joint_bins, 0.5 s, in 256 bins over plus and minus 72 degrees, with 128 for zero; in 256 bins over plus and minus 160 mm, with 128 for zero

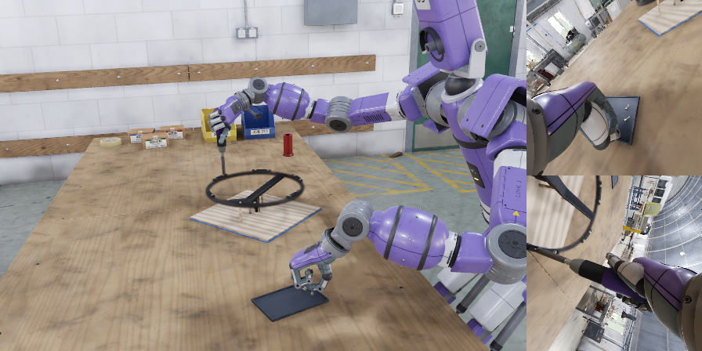R joints 94 46 -23 53 92 -59 -126, 740 -427 262, 90 -18 -40, 16 98 -7, 0, tips 65 96 79, 21 38 83, 5 28 66, -11 25 53. L joints 59 46 -30 102 54 -65 0, 547 222 21, 0 0 -100, -87 50 0, 0, tips 17 -40 106, 19 -50 107, 6 -45 63, -10 -43 55. Torso joints 359. Base. Camera 775 1213 646, -13 -94 -32, -99 15 -4

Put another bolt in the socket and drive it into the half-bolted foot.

128 127 128 125 128 129 125 0 128 128 128 128 128 128 128 128 128 128 128 128 128 128 128 128 128 128 128 0 128 128 128 128 128 128 128 128 128 128 128 128 128 128 128 128
